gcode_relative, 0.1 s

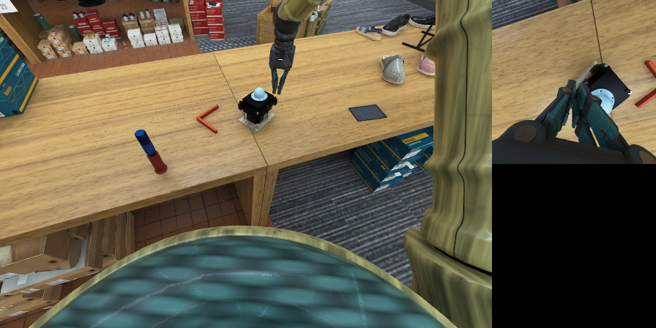R 842 -80 190, -2 0 -100, 18 98 0, 6. Base. Camera 123 5 656, 59 3 -81, 6 -100 0

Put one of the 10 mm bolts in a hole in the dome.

G91 G1 X-3.9 Y16.8 Z-6.1 A-0.3 B-2.7 C5.3 S5.4
